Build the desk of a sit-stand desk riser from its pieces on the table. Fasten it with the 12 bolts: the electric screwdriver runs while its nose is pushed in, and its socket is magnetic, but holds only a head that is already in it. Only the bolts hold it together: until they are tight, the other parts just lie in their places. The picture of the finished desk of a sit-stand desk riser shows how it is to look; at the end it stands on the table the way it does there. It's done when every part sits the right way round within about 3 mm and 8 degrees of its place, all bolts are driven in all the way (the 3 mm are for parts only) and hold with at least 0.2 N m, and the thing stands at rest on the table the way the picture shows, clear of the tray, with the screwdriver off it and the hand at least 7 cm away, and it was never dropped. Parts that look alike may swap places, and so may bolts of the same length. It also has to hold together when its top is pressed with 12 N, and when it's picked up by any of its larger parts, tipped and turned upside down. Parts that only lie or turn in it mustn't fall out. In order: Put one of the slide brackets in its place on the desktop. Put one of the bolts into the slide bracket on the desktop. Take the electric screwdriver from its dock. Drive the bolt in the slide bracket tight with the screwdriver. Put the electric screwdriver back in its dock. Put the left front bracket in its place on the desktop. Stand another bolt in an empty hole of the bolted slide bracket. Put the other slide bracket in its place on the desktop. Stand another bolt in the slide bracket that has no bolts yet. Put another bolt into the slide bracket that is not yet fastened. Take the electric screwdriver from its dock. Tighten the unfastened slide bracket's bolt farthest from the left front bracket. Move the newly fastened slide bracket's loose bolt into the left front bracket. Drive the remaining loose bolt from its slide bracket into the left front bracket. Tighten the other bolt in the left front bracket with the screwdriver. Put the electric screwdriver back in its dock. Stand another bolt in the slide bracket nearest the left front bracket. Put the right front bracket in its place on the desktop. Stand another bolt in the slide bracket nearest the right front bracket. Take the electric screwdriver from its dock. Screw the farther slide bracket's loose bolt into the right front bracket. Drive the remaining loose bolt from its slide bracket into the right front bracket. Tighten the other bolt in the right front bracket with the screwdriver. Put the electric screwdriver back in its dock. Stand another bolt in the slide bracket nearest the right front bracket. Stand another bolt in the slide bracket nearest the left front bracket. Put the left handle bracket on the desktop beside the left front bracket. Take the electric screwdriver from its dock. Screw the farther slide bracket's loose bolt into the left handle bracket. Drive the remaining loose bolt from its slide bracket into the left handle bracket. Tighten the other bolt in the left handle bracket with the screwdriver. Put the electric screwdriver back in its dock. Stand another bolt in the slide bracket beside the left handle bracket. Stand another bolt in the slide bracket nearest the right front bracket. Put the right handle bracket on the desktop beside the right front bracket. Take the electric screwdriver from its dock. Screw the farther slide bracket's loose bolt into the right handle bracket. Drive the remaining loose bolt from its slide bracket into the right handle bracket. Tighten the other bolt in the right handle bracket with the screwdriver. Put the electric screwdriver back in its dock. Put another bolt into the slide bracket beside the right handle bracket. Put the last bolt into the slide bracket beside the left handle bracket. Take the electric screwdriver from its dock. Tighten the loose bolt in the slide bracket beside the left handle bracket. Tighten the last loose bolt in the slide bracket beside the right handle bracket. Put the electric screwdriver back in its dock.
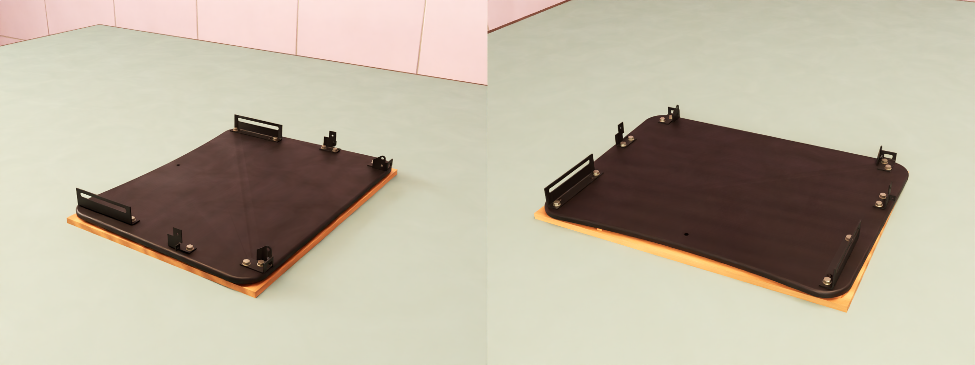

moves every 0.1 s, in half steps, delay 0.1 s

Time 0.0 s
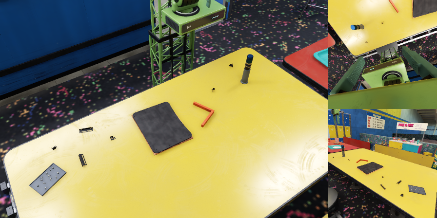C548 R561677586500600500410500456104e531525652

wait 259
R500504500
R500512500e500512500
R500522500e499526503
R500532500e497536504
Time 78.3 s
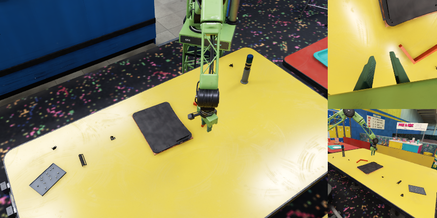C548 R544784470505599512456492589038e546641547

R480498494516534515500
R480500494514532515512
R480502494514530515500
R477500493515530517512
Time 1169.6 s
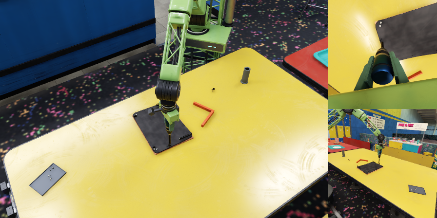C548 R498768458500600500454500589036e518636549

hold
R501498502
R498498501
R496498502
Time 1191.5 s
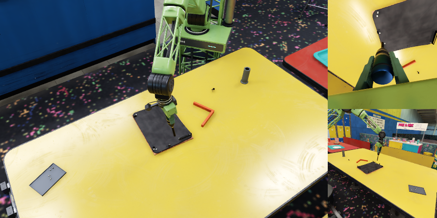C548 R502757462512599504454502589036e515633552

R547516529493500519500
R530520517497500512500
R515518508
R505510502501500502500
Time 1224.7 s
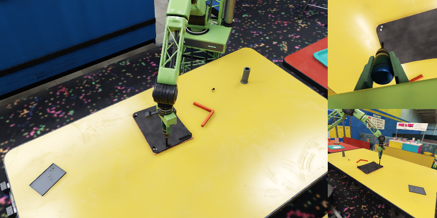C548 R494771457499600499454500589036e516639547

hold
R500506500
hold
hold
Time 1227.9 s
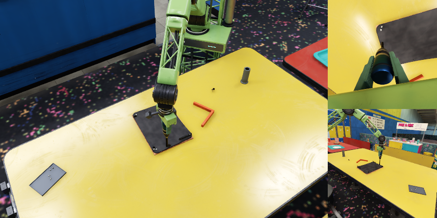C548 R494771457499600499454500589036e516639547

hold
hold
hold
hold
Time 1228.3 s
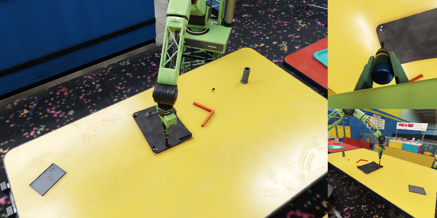C548 R494771457499600499454500589036e516639547

hold
hold
hold
hold
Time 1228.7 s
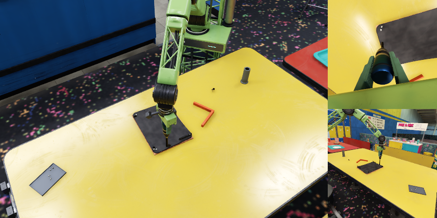C548 R494771457499600499454500589036e516639547

hold
hold
hold
hold
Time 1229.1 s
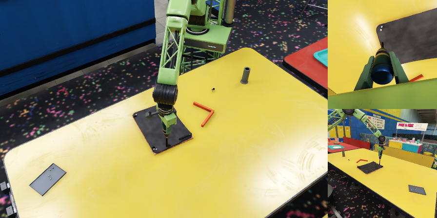C548 R494771457499600499454500589036e516639547

hold
hold
hold
hold
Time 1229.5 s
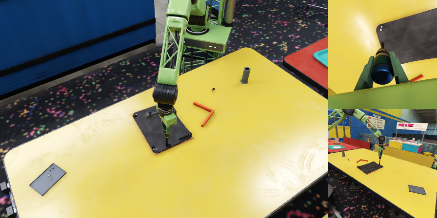C548 R494771457499600499454500589036e516639547

hold
hold
hold
hold
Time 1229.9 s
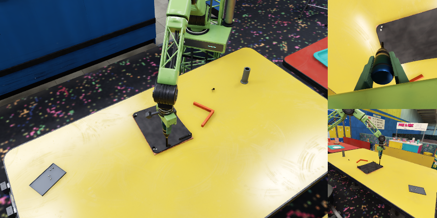C548 R494771457499600499454500589036e516639547

hold
hold
hold
hold
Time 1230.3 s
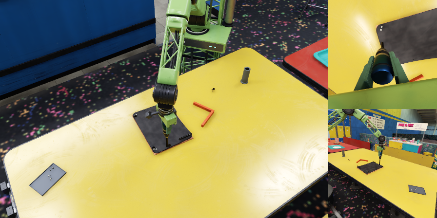C548 R494771457499600499454500589036e516639547

hold
hold
hold
hold
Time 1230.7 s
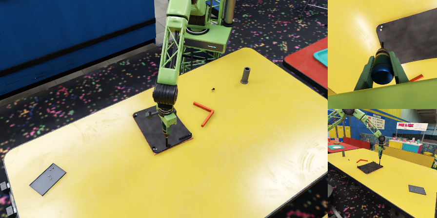C548 R494771457499600499454500589036e516639547

R500504500500500500500
R499504498
R496504497
R495502498499500498500
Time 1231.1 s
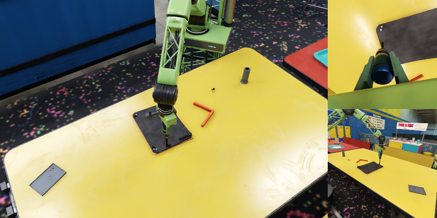C548 R494771457499600500454500589036e516639547

R495502498499500498500
R494502496499500498500
R491502495501500497500
R488502494501500497500
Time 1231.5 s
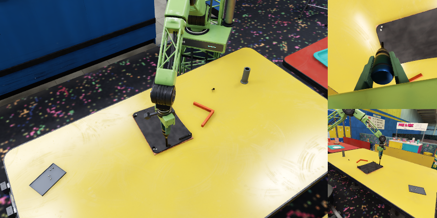C548 R493771456502600501454500589036e515640546

R488502493501502497500
R488504493502500499500
R488504493501500497500
R488506493501500497500
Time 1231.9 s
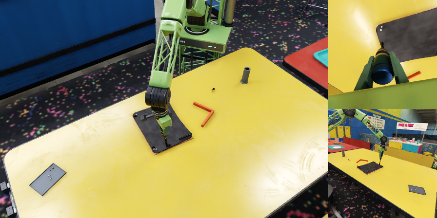C548 R492771455508600504454500589036e512643545

R486506493501500497500
R486506493503500496500
R486504493500500496500
R487506491503500496500
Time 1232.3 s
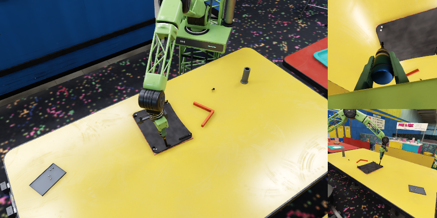C548 R489771454515599507454501589036e508647543

R487506491503500496500
R487506491502500495500
R485504492502500495500
R488506493502500495500
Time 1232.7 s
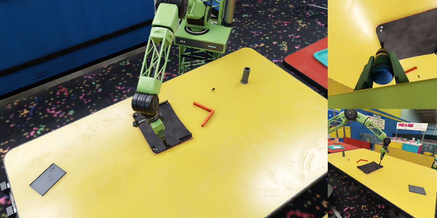C548 R487771453522597511454500589036e504652541

R488506493502500495500
R488506494501500497500
R490504494503500496500
R491504495501500497500
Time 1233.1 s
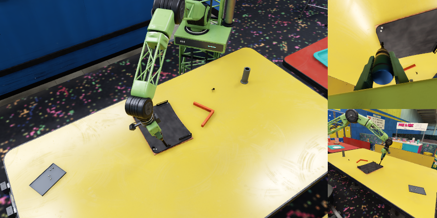C548 R485772452528595514454500589036e500657539

R491504495501500497500
R492504497501500497500
R494504496501500497500
hold
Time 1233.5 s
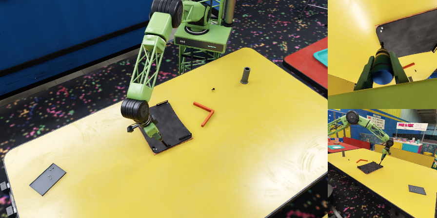C548 R484773451532593516454500589036e497661538

R499504498500500500500
hold
R499502498500500500500
hold
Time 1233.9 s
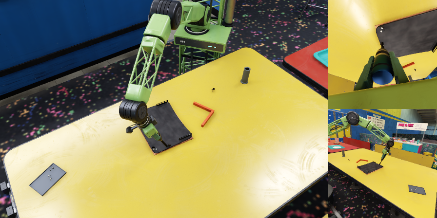C548 R483773451534593517454500589036e496663537

R502500499
R502498499
R499496498500500500500
R497494499
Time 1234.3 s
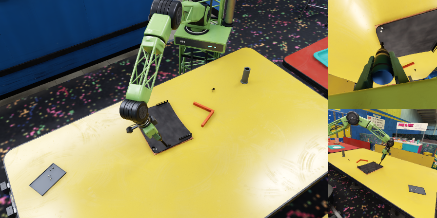C548 R483773451533593517454500589036e497662537

R497490499
R497488504
R495490507
hold
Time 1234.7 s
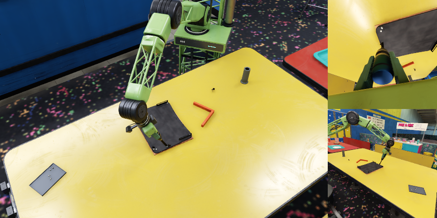C548 R483771451533593517454500589036e496662537

hold
R500498500
hold
hold
hold
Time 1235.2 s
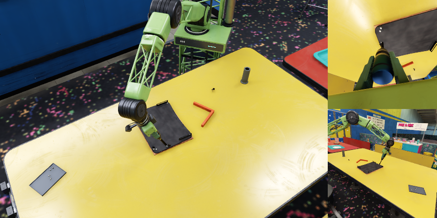C548 R482771452533593517454500589036e496661538

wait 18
R497490499
R495478498
R501464502497500504500
R512454506494500510500
R525450510489500519500
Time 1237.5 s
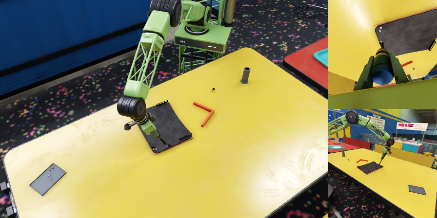C548 R482767452533593516454500589036e497659539

R535456512485502525500
R539466517483502526500
R542480518486500527500
R539496517490500525500
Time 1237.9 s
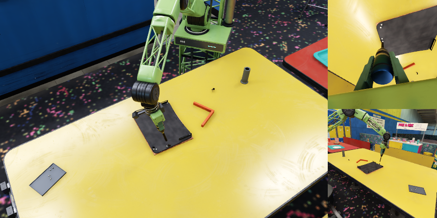C548 R489758454517598506455502589036e507642547

R536508514492500521500
R524516513494500516500
R514520507497500508500
R506514504499500503500
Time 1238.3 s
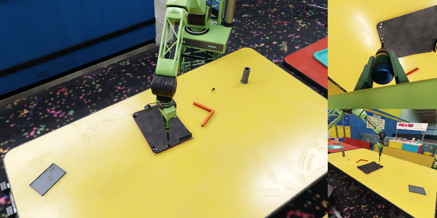C548 R496760457501600500455500589036e517634551

hold
hold
hold
hold
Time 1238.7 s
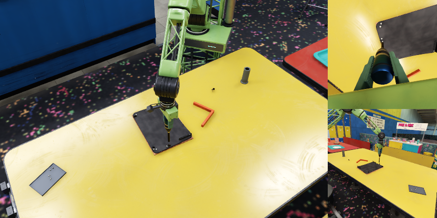C548 R497762458500600500455500589036e518634551

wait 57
R500500500
R501506502
R501512502
R503514501
R503514501
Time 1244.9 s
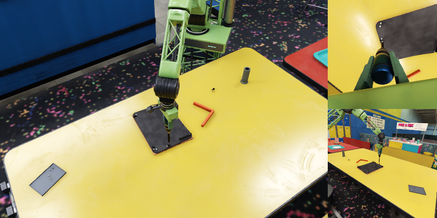C548 R497764458500600500455500589036e518634550

R502514499
R500514500
R500516500
R500512500
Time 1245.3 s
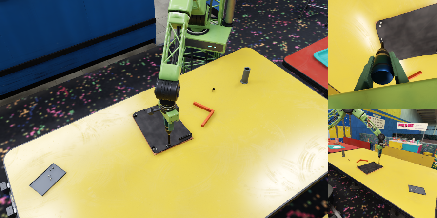C548 R497767458500600500455500589036e518636549

R502508499
R502504499
R500504500
R500504500
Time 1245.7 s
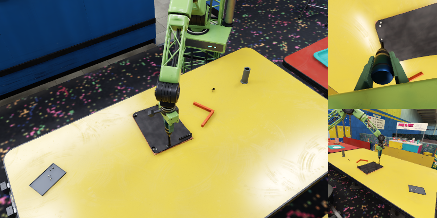C548 R497770458500600500455500589036e518637548

R500504500
R500508500
R500510500
hold
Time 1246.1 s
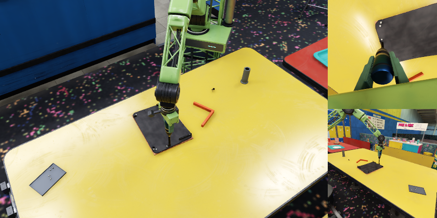C548 R497770458500600500455500589036e518637548

R500508500
R500510500498500501500
hold
hold
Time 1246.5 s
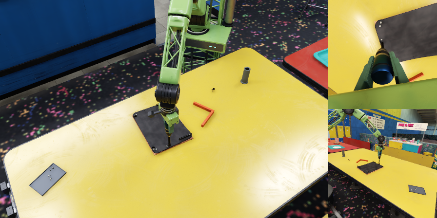C548 R497771458499600500455500589036e518638547

R499504498
hold
R499506498
hold
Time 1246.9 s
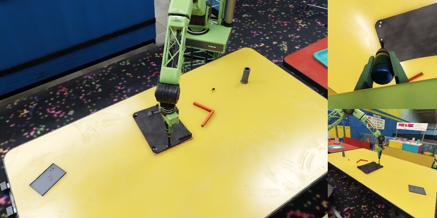C548 R497771458500600500455500589036e518638547

hold
hold
R499506498
hold
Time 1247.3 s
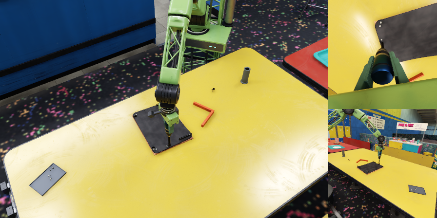C548 R497771458500600500455500589036e518638547

hold
hold
hold
R499506498
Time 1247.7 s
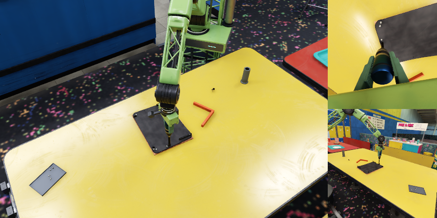C548 R497771458500600500455500589036e517638547

hold
R500506500
R500506500
hold
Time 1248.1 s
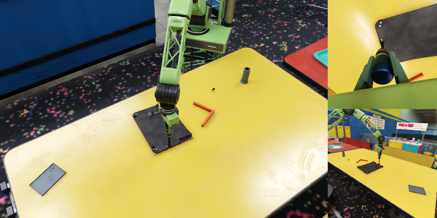C548 R497771458500600500454500589036e518638547

R499508498
hold
hold
hold
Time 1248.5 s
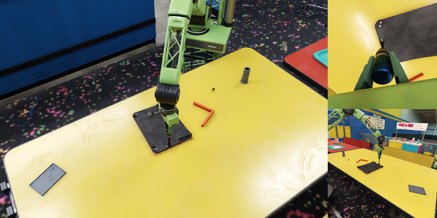C548 R497772458500600500454500589036e517638547

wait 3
R499504498
R499502498
R499500498
R499498498
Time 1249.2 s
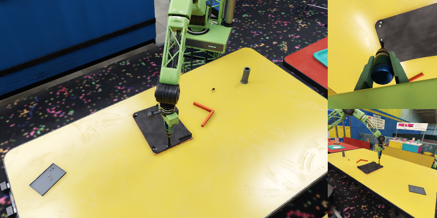C548 R497771458500600500455500589036e517638547

hold
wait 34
R501504497500500500500
R498504496
R496502497
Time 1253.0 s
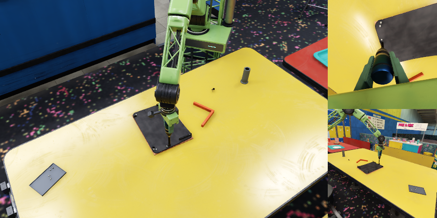C548 R497771458500600500455500589036e517638547

R495502498499500498500
R494504496499500498500
R491504495499500498500
R489504496499502498500
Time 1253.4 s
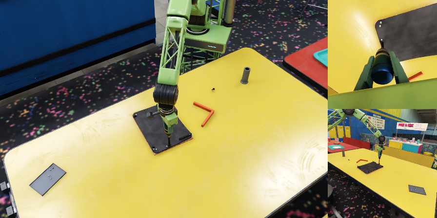C548 R497771457502600501454500589036e516639547

R488504494501502497500
R486502493501500497500
R486502493501500497500
R486502493501500497500
